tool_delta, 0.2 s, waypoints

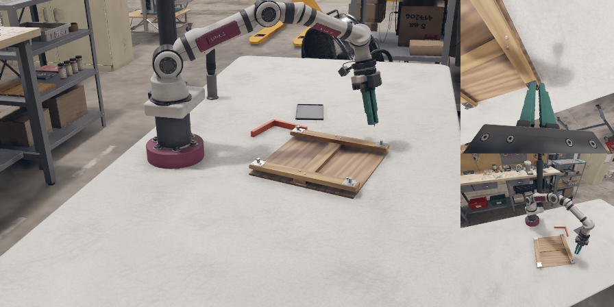R 397 569 1461, 17 96 -23, 85 -2 53, 6. Camera 1419, -1 41 91, 100 4 0

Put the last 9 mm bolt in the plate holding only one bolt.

R481494512501492496494
